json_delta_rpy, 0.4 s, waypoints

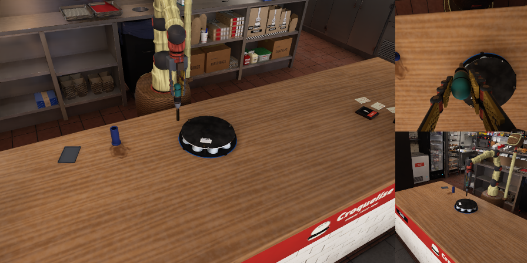R 501 -110 249, 2 0 -100, 1 100 0, 35. Base. Camera 1682 -622 988, -70 37 -61, 45 89 3

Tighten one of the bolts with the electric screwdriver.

{"arm": {"position": {"x": 3.1, "y": 42.3, "z": -0.8}, "rotation": {"roll": 0.1, "pitch": 0.2, "yaw": 0.0}, "grip": 0.00}, "base": {"forward": 0.0, "left": -0.3, "turn_left": 0.0}}
